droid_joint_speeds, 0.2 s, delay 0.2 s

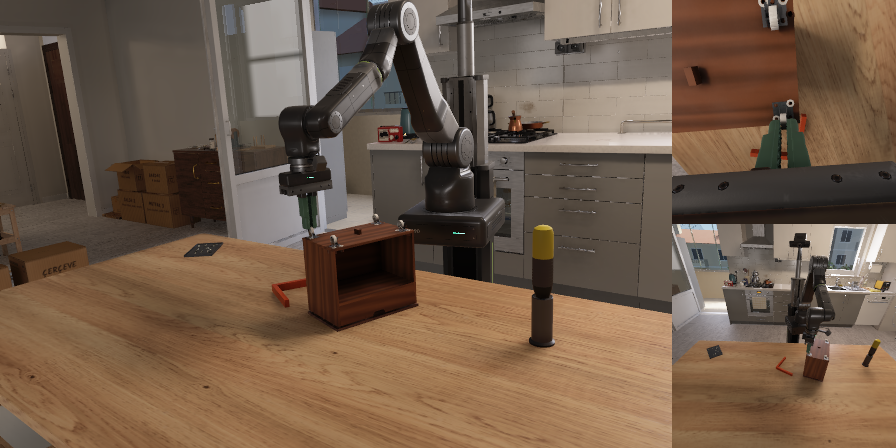R joints 10 46 71 0 64 111, 611 -168 215, -1 1 -100, 85 -53 -1, 6. Torso joints 495. Base. Camera 1688 466 503, -86 -45 -23, -45 89 -7

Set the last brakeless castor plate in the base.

[0.00, 0.01, -0.01, 0.00, 0.00, 0.00, 0.81, 0.000, 0.000, 0.000, 0.00]
